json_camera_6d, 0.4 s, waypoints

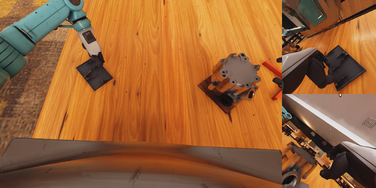R 408 -68 391, -24 -41 88, -21 -86 -46, 48, tips 15 16 124, 21 78 125, 4 79 125. L -192 -136 581, -7 45 89, -66 -69 29, 5, tips 18 -32 106, 18 -61 108, 6 -43 74. Base. Head 3 66. Camera 503, 0 -40 -92
{"right": {"position": [0.408, -0.068, 0.391], "rotation": [-0.949, 0.291, -0.120, -0.207, -0.864, -0.458], "gripper": 0.048, "thumb": [0.015, 0.016, 0.124], "index": [0.021, 0.078, 0.125], "middle": [0.004, 0.079, 0.125]}, "left": {"position": [-0.192, -0.136, 0.581], "rotation": [-0.746, 0.567, -0.348, -0.661, -0.690, 0.293], "gripper": 0.005, "thumb": [0.018, -0.032, 0.106], "index": [0.018, -0.061, 0.108], "middle": [0.006, -0.043, 0.074]}, "base": [0.000, 0.000, 0.000], "head": [0.044, 1.159]}

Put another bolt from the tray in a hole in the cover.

{"right": {"position": [0.408, -0.067, 0.391], "rotation": [-0.949, 0.291, -0.120, -0.207, -0.864, -0.458], "gripper": 0.048, "thumb": [0.015, 0.015, 0.124], "index": [0.021, 0.078, 0.125], "middle": [0.004, 0.079, 0.125]}, "left": {"position": [-0.193, -0.131, 0.587], "rotation": [-0.751, 0.556, -0.357, -0.655, -0.695, 0.296], "gripper": 0.005, "thumb": [0.018, -0.032, 0.107], "index": [0.018, -0.062, 0.108], "middle": [0.006, -0.043, 0.074]}, "base": [0.000, 0.000, 0.000], "head": [0.044, 1.159]}
